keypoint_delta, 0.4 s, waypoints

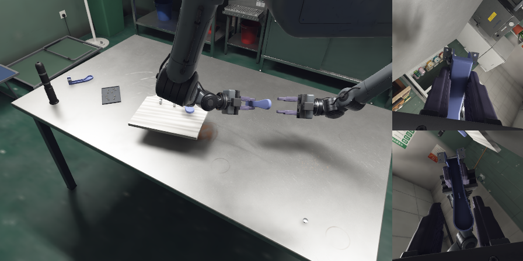R 341 690 899, -100 -1 6, -5 78 -62, 40. L 227 703 925, 89 32 32, 6 -79 61, 23. Base. Camera 900, 1 68 74, 100 -1 0

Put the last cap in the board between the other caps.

R501492448500556536510540471 L511480527486563472475529508
